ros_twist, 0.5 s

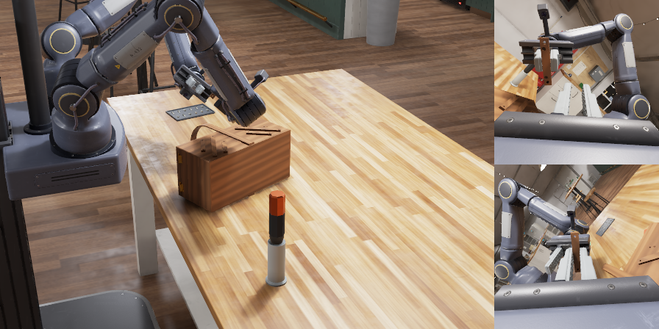R 432 -100 1049, 1 99 -11, 69 -9 -72, 10. L 377 -67 1050, -18 -95 24, -70 30 65, 17. Base. Camera -80 -1768 1673, 30 85 -44, 94 -33 -1

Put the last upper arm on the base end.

right_twist: {linear: {x: 0.042, y: 0.021, z: -0.046}, angular: {x: -0.92, y: 0.77, z: -0.28}}
right_gripper: {position: 0.000}
left_twist: {linear: {x: 0.005, y: 0.103, z: -0.038}, angular: {x: 0.58, y: -1.04, z: 0.02}}
left_gripper: {position: 0.017}
cmd_vel: {linear: {x: 0.000, y: 0.000}, angular: {z: 0.000}}
